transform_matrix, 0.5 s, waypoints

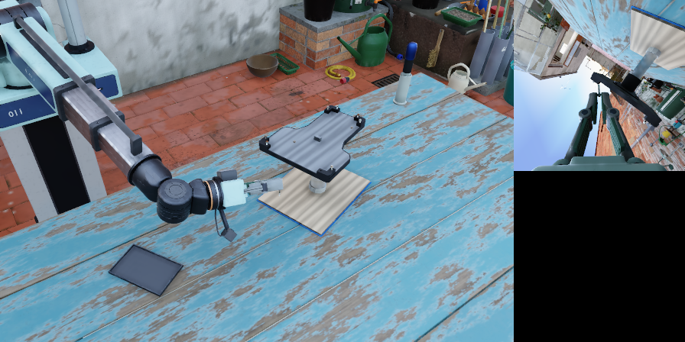R 740 356 202, 17 97 -14, -82 6 -57, 6. Base. Camera 1346 -87 878, -64 42 -65, 55 84 0
matrix: 0.548 -0.818 0.174 0.740 -0.217 0.062 0.974 0.356 -0.808 -0.571 -0.143 0.202; gripper: 0.006
base: 0.000 0.000 0.000

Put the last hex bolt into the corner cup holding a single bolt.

matrix: 0.254 -0.954 0.157 0.751 -0.001 0.162 0.987 0.421 -0.967 -0.251 0.040 0.236; gripper: 0.000
